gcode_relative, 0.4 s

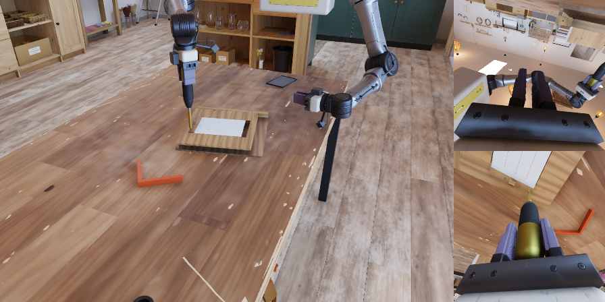R 666 -209 233, -1 1 -100, 66 75 0, 36. L 379 117 106, -26 -96 -6, 97 -26 1, 13. Base. Camera 1707 355 650, -80 -32 -51, -37 93 0

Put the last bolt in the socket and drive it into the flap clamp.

T1 G91 G1 X-5.3 Y0.8 Z-1.3 A0.0 B0.0 C0.0 S0.3
